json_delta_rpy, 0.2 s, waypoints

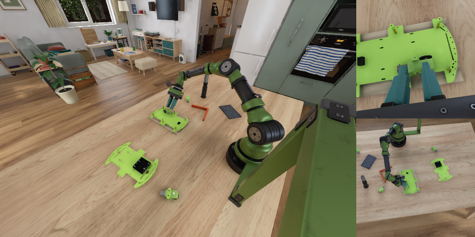R 526 -9 63, -2 61 -79, 100 6 2, 24. Camera 37 439 553, 50 -54 -67, -73 -68 0

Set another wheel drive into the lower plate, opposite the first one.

{"arm": {"position": {"x": 0.2, "y": -25.2, "z": 24.2}, "rotation": {"roll": -1.4, "pitch": -0.7, "yaw": -1.0}}}
